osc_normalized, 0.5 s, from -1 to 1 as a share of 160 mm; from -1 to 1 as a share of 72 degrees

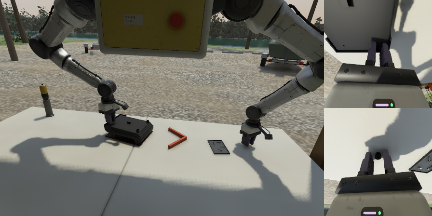R 232 -454 782, 0 1 -100, -57 82 1, 26. L 208 272 850, 0 -1 -100, -90 43 0, 14. Base. Camera -574 -92 1287, 91 10 -40, 13 -99 3

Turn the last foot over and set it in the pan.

[0.000, -0.002, -0.022, 0.000, 0.000, 0.000, 0.44, 0.001, 0.001, -0.027, 0.000, 0.000, 0.000, 1.00, 0.000, 0.000, 0.000]
